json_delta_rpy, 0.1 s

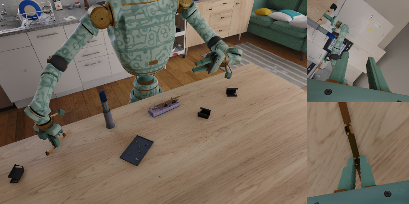R 354 -624 795, 0 0 -100, 71 71 0, 10. L 484 58 1067, -2 -100 1, 38 0 93, 34. Base. Camera 1122 -447 1517, -71 31 -63, 44 90 -5

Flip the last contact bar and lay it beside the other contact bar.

{"right": {"position": {"x": -6.6, "y": 6.5, "z": 8.1}, "rotation": {"roll": 1.2, "pitch": -0.7, "yaw": 0.0}, "grip": 0.00}, "left": {"position": {"x": -4.4, "y": -0.7, "z": -1.8}, "rotation": {"roll": -0.3, "pitch": -3.9, "yaw": -0.9}}}
